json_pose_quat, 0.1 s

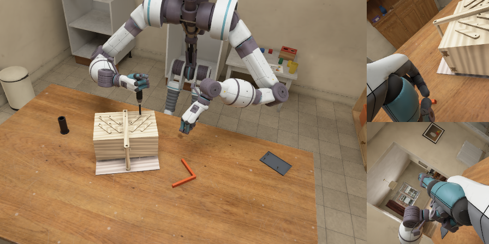R 465 -49 370, -57 82 6, 82 57 3, 0, tips 84 118 99, 32 46 76, 7 44 71. L 528 167 157, -1 -1 -100, -94 34 1, 0, tips 24 -46 133, 27 -71 136, 9 -54 93. Base. Camera 1587 381 1150, -74 -17 -65, -29 95 8
{"right": {"position": [0.465, -0.049, 0.370], "rotation": [0.640, -0.308, -0.614, -0.344], "gripper": 0.000, "thumb": [0.084, 0.118, 0.099], "index": [0.032, 0.046, 0.076], "middle": [0.007, 0.044, 0.071]}, "left": {"position": [0.528, 0.167, 0.157], "rotation": [0.008, 0.576, -0.818, 0.001], "gripper": 0.000, "thumb": [0.024, -0.046, 0.133], "index": [0.027, -0.071, 0.136], "middle": [0.009, -0.054, 0.093]}, "base": [0.000, 0.000, 0.000]}

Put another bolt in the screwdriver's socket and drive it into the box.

{"right": {"position": [0.466, -0.049, 0.368], "rotation": [0.644, -0.307, -0.611, -0.345], "index": [0.032, 0.048, 0.074], "middle": [0.007, 0.047, 0.069]}, "left": {"position": [0.524, 0.219, 0.144], "rotation": [0.012, 0.510, -0.860, 0.002], "thumb": [0.024, -0.047, 0.133], "index": [0.027, -0.070, 0.136]}}
